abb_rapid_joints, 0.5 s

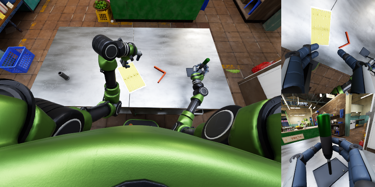R joints 33 -4 91 97 -44 -8, 607 -465 921, 87 -49 5, -49 -87 -1, 23, tips 0 -24 145, 12 16 146, -12 17 146. L joints -13 16 143 29 -108 151, 475 74 1097, 30 -7 -95, 47 -85 21, 49, tips 0 34 146, 12 -32 146, -12 -33 147. Torso joints 597. Base. Camera 89 2 1577, 36 2 -93, 6 -100 0
T_ROB_R: MoveAbsJ [33.4,-3.5,90.9,97.1,-44.4,-8.4], vmax, fine, tool0;
T_ROB_R: g_MoveTo 23.0;
T_ROB_R: Set_thumb [0.0,-23.6,144.7];
T_ROB_R: Set_index [11.5,16.3,146.5];
T_ROB_R: Set_middle [-11.5,16.6,146.1];
T_ROB_L: MoveAbsJ [-13.5,16.2,142.6,29.1,-108.2,151.3], vmax, fine, tool0;
T_ROB_L: g_MoveTo 49.1;
T_ROB_L: Set_thumb [0.0,33.9,145.6];
T_ROB_L: Set_index [11.5,-32.1,146.1];
T_ROB_L: Set_middle [-11.5,-32.7,146.7];
Set_torso [597.1];
Set_base [0.0,0.0,0.0];

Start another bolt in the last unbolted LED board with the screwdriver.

T_ROB_R: MoveAbsJ [34.9,-1.3,88.8,97.6,-40.4,-8.9], vmax, fine, tool0;
T_ROB_R: g_MoveTo 8.1;
T_ROB_R: Set_thumb [0.0,-2.7,136.8];
T_ROB_R: Set_index [11.5,-1.8,138.6];
T_ROB_R: Set_middle [-11.5,-0.3,139.1];
T_ROB_L: g_MoveTo 48.9;
T_ROB_L: Set_thumb [0.0,33.2,145.0];
T_ROB_L: Set_index [11.5,-32.5,145.9];
T_ROB_L: Set_middle [-11.5,-32.6,146.8];
